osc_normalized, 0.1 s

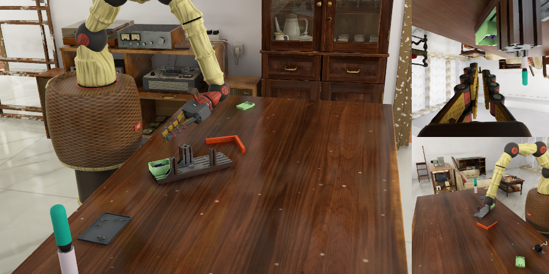R 451 -262 129, -46 -81 -37, 87 -49 -2, 6. Base. Camera 1089 -1768 809, -29 87 -39, 95 30 -4

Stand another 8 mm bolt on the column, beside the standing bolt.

[0.035, 0.127, 0.001, -0.045, 0.014, -0.011, 0.90, 0.000, 0.000, 0.000]
